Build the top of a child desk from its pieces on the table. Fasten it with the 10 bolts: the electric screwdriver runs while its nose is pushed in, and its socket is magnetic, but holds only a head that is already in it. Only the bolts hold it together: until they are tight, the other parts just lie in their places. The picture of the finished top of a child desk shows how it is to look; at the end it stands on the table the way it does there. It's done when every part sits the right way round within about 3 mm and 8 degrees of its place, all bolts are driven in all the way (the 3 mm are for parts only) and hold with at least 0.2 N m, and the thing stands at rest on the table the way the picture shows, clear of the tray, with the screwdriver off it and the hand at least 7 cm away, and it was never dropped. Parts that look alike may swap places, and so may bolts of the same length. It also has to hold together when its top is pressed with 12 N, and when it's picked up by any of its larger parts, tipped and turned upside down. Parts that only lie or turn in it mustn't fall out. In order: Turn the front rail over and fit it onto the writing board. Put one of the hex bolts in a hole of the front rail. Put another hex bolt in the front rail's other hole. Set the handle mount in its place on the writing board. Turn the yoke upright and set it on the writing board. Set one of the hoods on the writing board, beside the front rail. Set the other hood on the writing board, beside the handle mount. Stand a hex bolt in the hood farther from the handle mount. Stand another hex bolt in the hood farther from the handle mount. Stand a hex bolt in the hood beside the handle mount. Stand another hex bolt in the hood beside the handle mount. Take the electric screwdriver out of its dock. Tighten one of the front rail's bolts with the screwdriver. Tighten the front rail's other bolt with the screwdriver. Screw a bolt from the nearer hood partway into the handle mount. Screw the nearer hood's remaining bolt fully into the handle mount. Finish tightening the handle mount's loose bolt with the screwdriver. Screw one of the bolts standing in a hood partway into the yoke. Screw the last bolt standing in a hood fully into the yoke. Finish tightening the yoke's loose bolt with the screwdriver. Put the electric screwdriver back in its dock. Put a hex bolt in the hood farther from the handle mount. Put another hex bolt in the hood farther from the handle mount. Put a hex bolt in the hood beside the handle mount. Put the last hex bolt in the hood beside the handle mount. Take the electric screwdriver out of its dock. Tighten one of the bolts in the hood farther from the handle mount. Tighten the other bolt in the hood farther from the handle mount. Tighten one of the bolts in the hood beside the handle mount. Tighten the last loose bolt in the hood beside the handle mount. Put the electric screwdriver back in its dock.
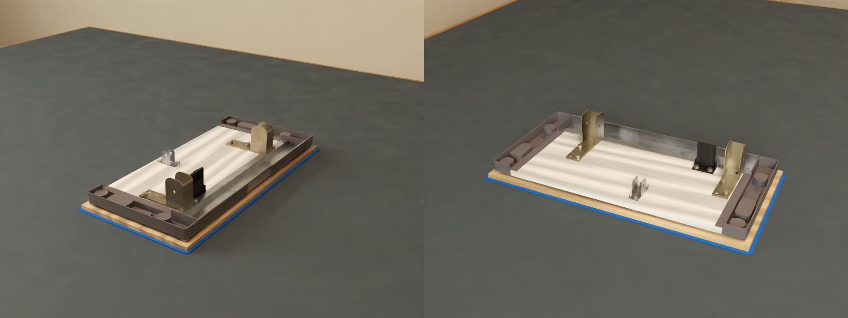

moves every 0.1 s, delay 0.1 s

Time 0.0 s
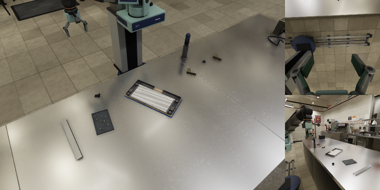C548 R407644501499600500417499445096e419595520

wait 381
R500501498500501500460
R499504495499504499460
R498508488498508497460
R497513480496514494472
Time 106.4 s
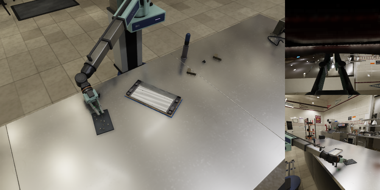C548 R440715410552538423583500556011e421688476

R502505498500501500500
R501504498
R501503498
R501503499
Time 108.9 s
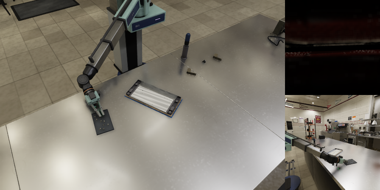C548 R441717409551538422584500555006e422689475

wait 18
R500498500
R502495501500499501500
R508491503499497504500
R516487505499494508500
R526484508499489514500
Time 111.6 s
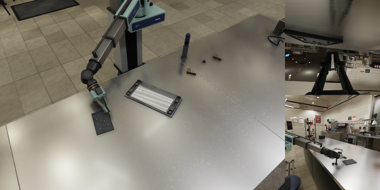C548 R455710413555549432569520570006e434676475

R561493521497471529500
R562496521498470529500
R561498521498470528500
R560499521498469527500
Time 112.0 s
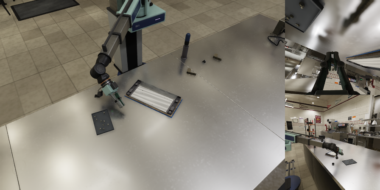C548 R475707420555566449531540586006e452665473

R560501522498468527500
R561501522499467527500
R562501522499467527500
R561501521500467526500
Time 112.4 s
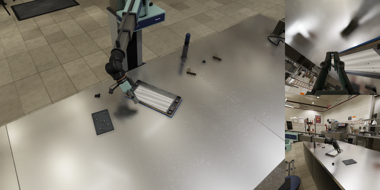C548 R496707427547582467484545588006e475658471

R561501520500467525500
R560501520501467525500
R560501520501467525500
R558500520502467524500
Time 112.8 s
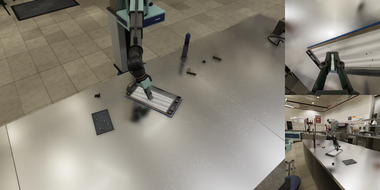C548 R517708434530594482440533573006e501653470

R557499519502468523500
R551501517502471521500
R544503514502476518500
R533505510502481514500
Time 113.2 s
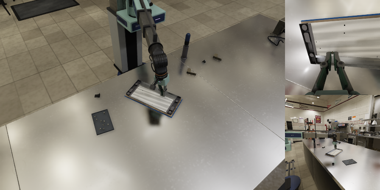C548 R535708441509599491412512546006e527651470

R524506506502487510500
R514506503501492506500
R507505501
R502503500
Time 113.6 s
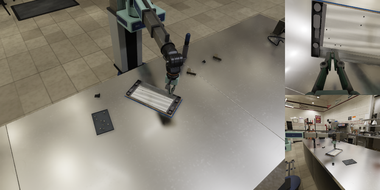C548 R543710443498600494405500532006e537652471

hold
R500501500
hold
hold
hold
